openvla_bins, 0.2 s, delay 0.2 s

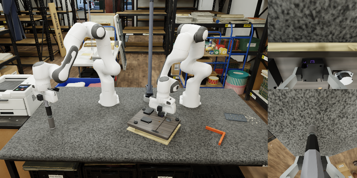R -589 97 1345, 0 90 43, 86 22 -45, 32. L 205 183 1469, 0 90 44, 85 23 -47, 37. Camera 879, 0 -90 -44

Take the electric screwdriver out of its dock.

128 128 128 128 128 128 71 128 128 128 128 128 128 151
